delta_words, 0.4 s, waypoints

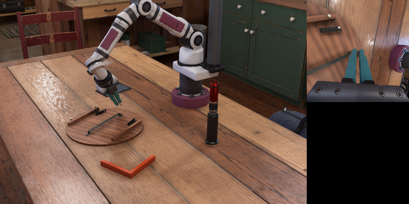R -161 678 1501, 25 84 48, 72 -50 48, 6. Camera 1509, -1 41 91, 100 2 0

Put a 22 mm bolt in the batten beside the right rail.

R right 34 up 5 near 39 tipaway 21 ccw 2 tipleft 15 close 6
